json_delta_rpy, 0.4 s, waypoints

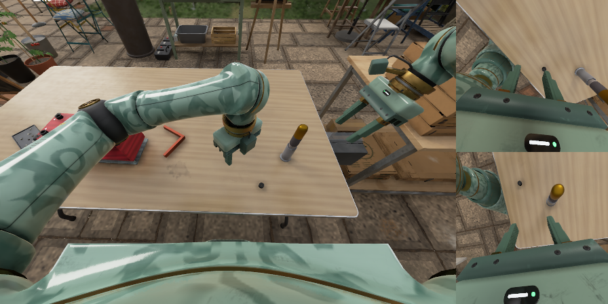R 420 -326 274, -6 38 -92, 100 -2 -7, 60. L 369 -24 217, 0 0 -100, 63 -78 0, 46. Base. Head 0 57. Camera 141 -1 588, 54 0 -84, 0 -100 0

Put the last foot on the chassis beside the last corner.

{"right": {"position": {"x": 0.1, "y": 0.8, "z": 0.2}}, "left": {"position": {"x": 0.1, "y": 0.7, "z": -0.1}}, "base": {"forward": -6.1, "left": -65.1, "turn_left": 0.1}}
